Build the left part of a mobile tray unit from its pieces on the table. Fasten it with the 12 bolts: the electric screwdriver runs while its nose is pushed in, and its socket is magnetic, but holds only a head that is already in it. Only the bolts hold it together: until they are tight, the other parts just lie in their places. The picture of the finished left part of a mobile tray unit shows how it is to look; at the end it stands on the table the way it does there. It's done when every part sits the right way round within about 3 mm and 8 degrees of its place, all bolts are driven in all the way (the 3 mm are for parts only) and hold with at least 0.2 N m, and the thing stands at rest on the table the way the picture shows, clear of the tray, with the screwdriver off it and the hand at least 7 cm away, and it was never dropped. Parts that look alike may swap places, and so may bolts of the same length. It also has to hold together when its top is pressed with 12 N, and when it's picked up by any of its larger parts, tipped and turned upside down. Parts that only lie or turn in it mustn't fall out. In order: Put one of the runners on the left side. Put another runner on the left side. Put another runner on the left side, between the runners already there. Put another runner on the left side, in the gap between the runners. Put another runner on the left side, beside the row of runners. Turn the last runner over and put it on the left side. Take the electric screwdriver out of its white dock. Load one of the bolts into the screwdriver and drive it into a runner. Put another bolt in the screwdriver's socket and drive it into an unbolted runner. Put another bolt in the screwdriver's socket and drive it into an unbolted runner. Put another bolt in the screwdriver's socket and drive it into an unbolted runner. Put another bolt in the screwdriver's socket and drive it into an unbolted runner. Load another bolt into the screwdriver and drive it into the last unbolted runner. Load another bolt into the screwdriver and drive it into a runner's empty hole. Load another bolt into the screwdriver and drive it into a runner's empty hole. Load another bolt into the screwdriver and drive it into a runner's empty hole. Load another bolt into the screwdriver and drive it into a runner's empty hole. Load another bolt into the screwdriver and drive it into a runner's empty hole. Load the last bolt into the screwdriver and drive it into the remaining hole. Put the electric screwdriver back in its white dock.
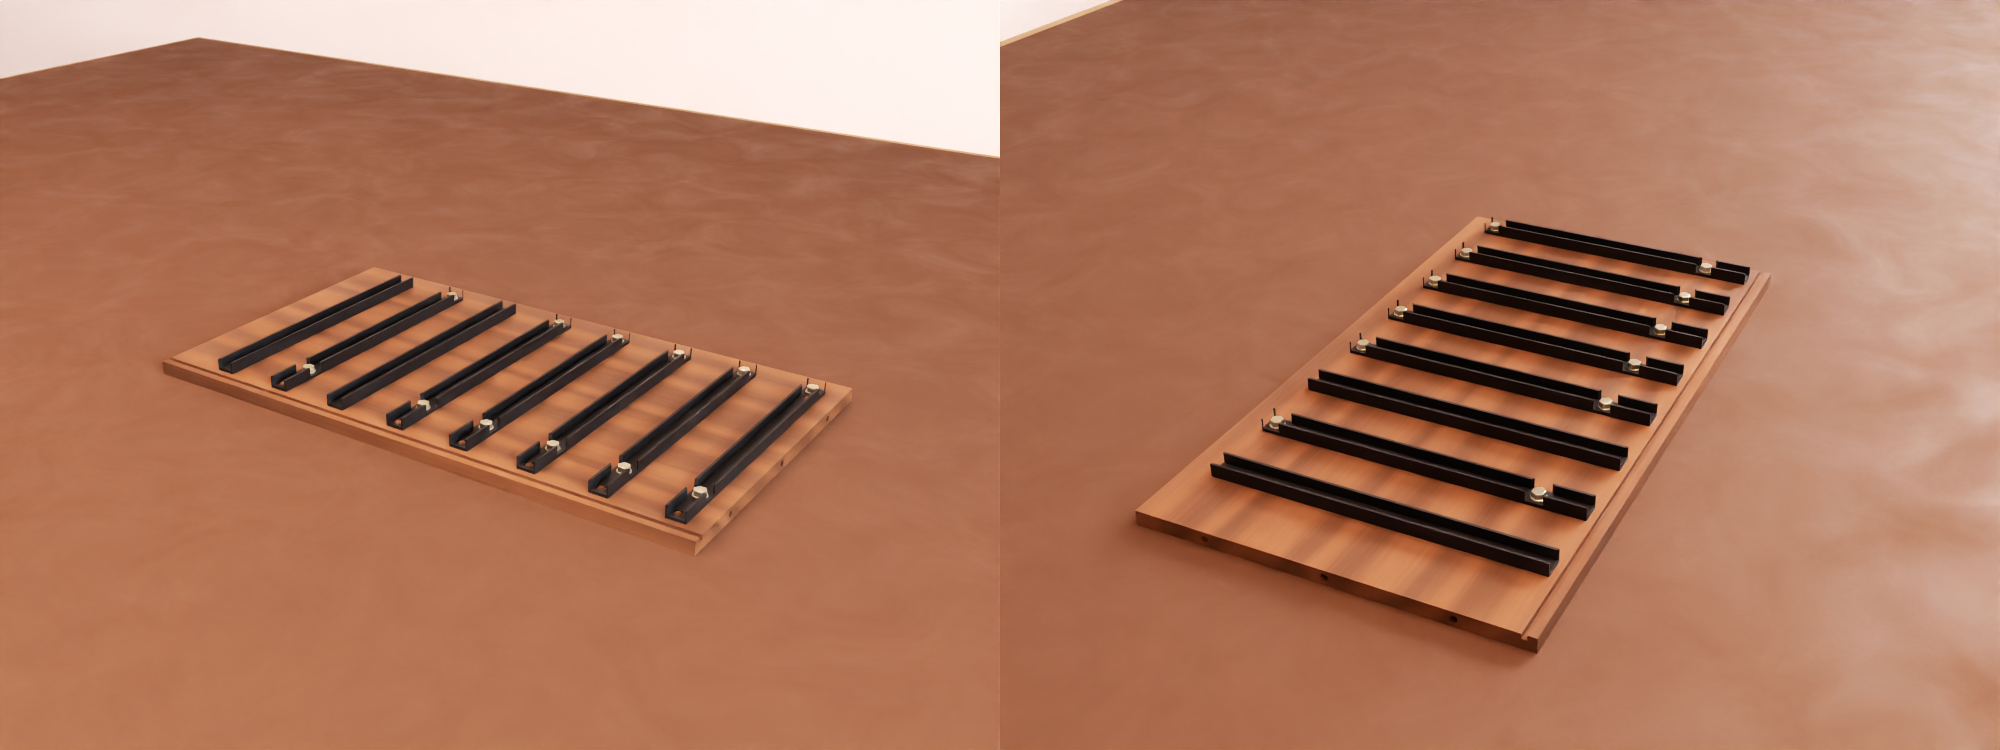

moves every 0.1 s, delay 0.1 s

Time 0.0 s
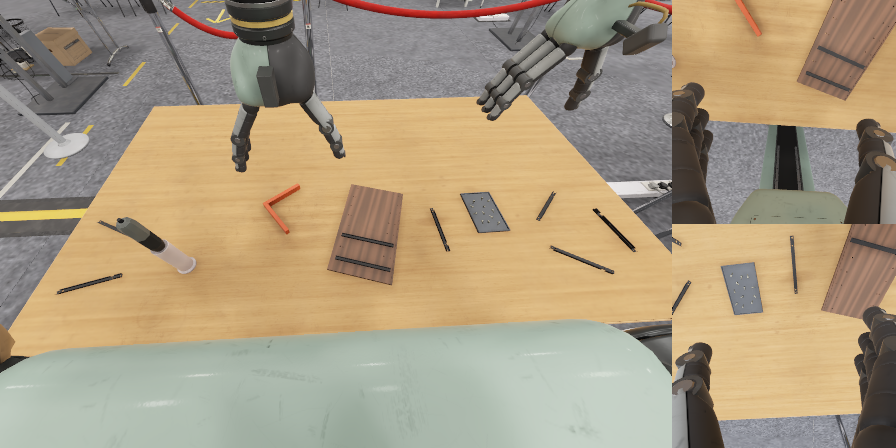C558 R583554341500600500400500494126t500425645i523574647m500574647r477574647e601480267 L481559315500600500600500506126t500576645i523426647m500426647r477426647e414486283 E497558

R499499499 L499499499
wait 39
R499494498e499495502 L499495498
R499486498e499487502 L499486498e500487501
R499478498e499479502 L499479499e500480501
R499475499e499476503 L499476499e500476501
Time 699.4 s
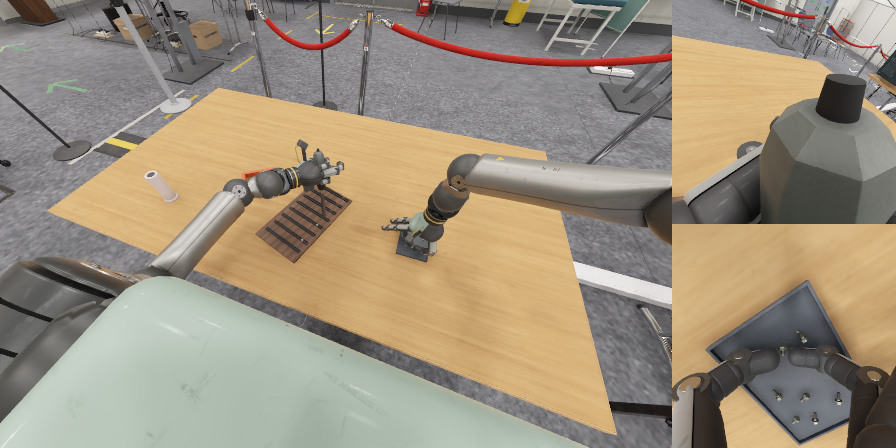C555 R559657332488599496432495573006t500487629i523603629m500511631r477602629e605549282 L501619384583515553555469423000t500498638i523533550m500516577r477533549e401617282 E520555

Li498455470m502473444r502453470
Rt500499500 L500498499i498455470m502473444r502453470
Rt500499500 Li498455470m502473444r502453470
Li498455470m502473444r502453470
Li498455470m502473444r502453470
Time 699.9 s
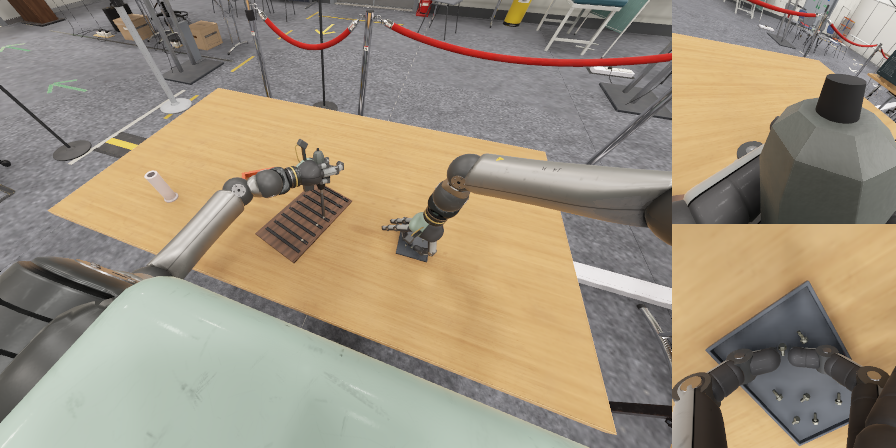C555 R559657332488599496432495573006t500488629i523603629m500511631r477602629e605549282 L501619384583516553555469423000t500498638i523533550m500516577r477533549e401617283 E520555

Li498455470m502473444r502453470
Li498455470m502473444r502453470
Li498455470m502473444r502453470
Lt500484491i498455470m502473444r502453470
Li498455470m502473444r502453470
Li498455470m502473444r502453470
Li498455470m502473444r502453470
Li498455470m502473444r502453470
Lt500485493i498455470m502473444r502453470
Li498455470m502473444r502453470
Li498455470m502473444r502453470
Rt500499501 Li498455470m502473444r502453470
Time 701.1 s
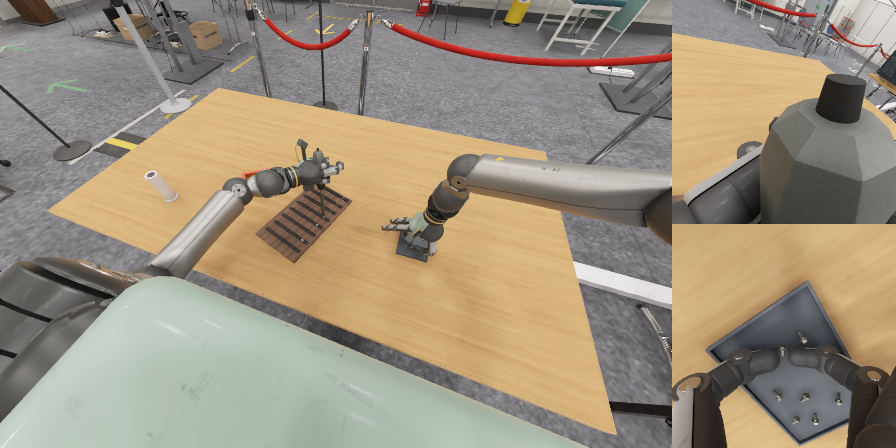C555 R559657332488599496432495573006t500487629i523603629m500511631r477602629e605549282 L501619384583516553555469423000t500497638i523533550m500516577r477533549e401617283 E520555

Li498455470m502473444r502453470
Lt500485493i498455470m502473444r502453470
Li498455470m502473444r502453470
Li498455470m502473444r502453470
Li498455470m502473444r502453470
Li498455470m502473444r502453470
Li498455470m502473444r502453470
Li498455470m502473444r502453470
Li498455470m502473444r502453470
Li498455470m502473444r502453470
Li498455470m502473444r502453470
Li498455470m502473444r502453470
Li498455470m502473444r502453470
Li498455470m502473444r502453470
Li498455470m502473444r502453470
Li498455470m502473444r502453470
Li498455470m502473444r502453470
Li498455470m502473444r502453470
Li498455470m502473444r502453470
Li498455470m502473444r502453470
Li498455470m502473444r502453470
Li498455470m502473444r502453470
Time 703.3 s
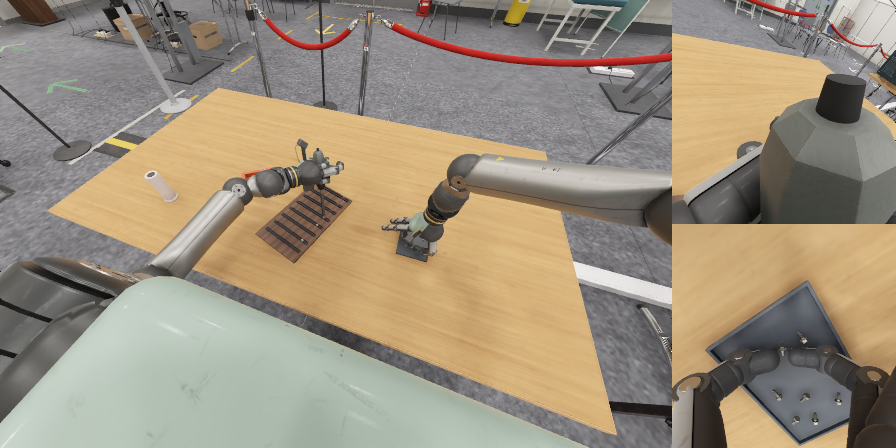C555 R559657332488599496432495573006t500487629i523603629m500511631r477602629e605549282 L501619384583516553555469423000t500497638i523533550m500516577r477533549e401617283 E520555

Li498455470m502473444r502453470
Li498455470m502473444r502453470
Li498455470m502473444r502453470
Li498455470m502473444r502453470
Li498455470m502473444r502453470
Li498455470m502473444r502453470
Li498455470m502473444r502453470
Li498455470m502473444r502453470
Li498455470m502473444r502453470
Li498455470m502473444r502453470
Li498455470m502473444r502453470
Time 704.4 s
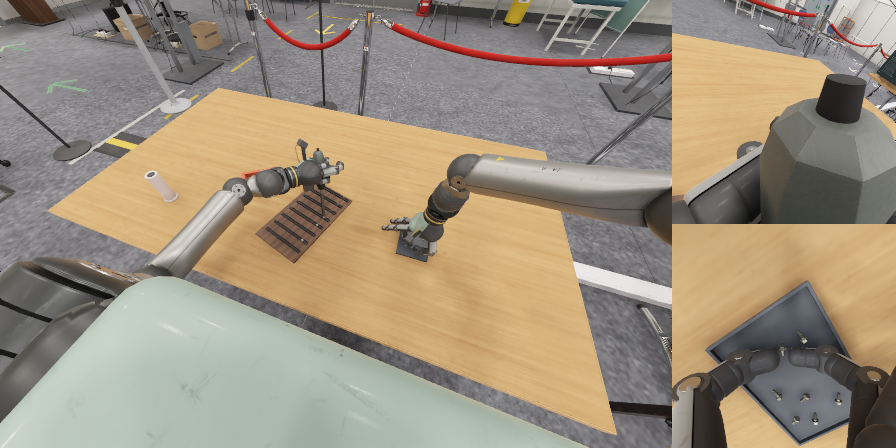C555 R559657332488599496432495573006t500487629i523603629m500511631r477602629e605549282 L501619384583516553555469423000t500497638i523533550m500516577r477533549e401617283 E520555

Li498455470m502473444r502453470
Li498455470m502473444r502453470
Li498455470m502473444r502453470
Li498455470m502473444r502453470
Li498455470m502473444r502453470
Li498455470m502473444r502453470
Li498455470m502473444r502453470
Li498455470m502473444r502453470
Li498455470m502473444r502453470
Li498455470m502473444r502453470
Li498455470m502473444r502453470
Li498455470m502473444r502453470
Li498455470m502473444r502453470
Li498455470m502473444r502453470
Li498455470m502473444r502453470
Li498455470m502473444r502453470
Li498455470m502473444r502453470
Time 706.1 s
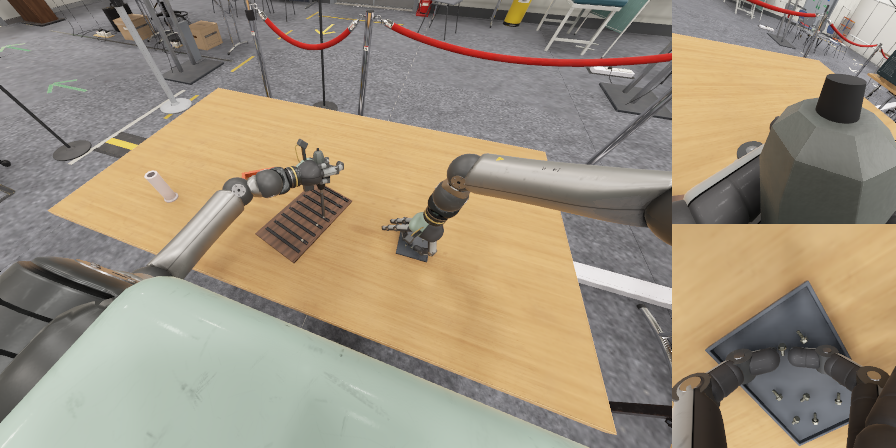C555 R559657332488599496432495573006t500487629i523603629m500511631r477602629e605549282 L501619384583516553555469423000t500497638i523533550m500516577r477533549e401617283 E520555

Rt500499501 Li498455470m502473444r502453470
Li498455470m502473444r502453470
Li498455470m502473444r502453470
Lt500484492i498455470m502473444r502453470
Li498455470m502473444r502453470
Li498455470m502473444r502453470
Li498455470m502473444r502453470
Li498455470m502473444r502453470
Li498455470m502473444r502453470
Li498455470m502473444r502453470
L501499499i498455470m502473444r502453470
L500501500i498455470m502473444r502453470
L500502500i498455470m502473444r502453470
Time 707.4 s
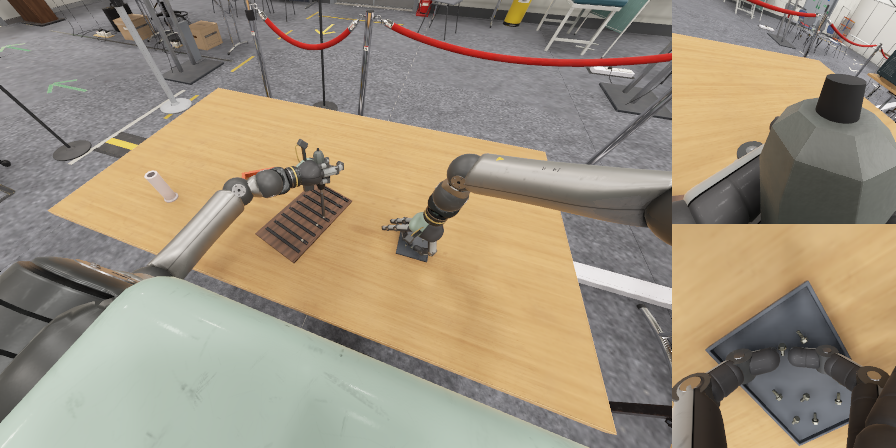C555 R559657332488599496432495573006t500487629i523603629m500511631r477602629e605549282 L501619385583516553555469423000t500497638i523533550m500516577r477533549e401617283 E520555

L500503499i498455470m502473444r502453470
L500504499499499500500i498455470m502473444r502453470
L500504499i498455470m502473444r502453470
L501503499i498455470m502473444r502453470
